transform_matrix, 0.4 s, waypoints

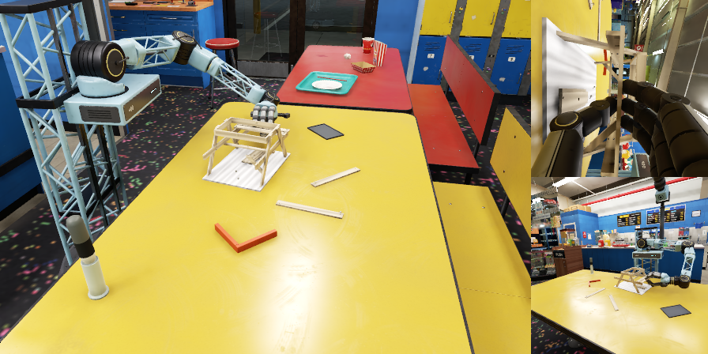R 602 166 105, 5 -100 0, 0 0 100, 1, tips 0 -14 176, 30 10 178, 0 11 179, -30 11 178. Base. Camera 826 -1326 729, -12 86 -49, 99 14 -1
matrix: 0.999 -0.004 0.053 0.602 0.053 0.001 -0.999 0.166 0.004 1.000 0.001 0.105; gripper: 0.001; thumb: 0.000 -0.014 0.176; index: 0.030 0.010 0.178; middle: 0.000 0.011 0.179; ring: -0.030 0.011 0.178
base: 0.000 0.000 0.000

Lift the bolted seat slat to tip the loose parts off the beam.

matrix: 0.999 -0.004 0.054 0.602 0.054 -0.025 -0.998 0.164 0.006 1.000 -0.025 0.113; gripper: 0.000; thumb: 0.000 -0.002 0.171; index: 0.030 0.004 0.176; middle: 0.000 0.004 0.176; ring: -0.030 0.007 0.176
